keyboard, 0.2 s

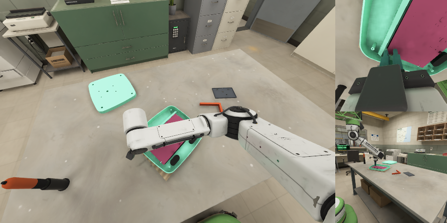R -108 556 180, -1 100 -1, 100 1 -10, 13. Base. Head -20 56. Camera 1360, 0 83 56, 100 0 0

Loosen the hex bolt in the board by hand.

> f4
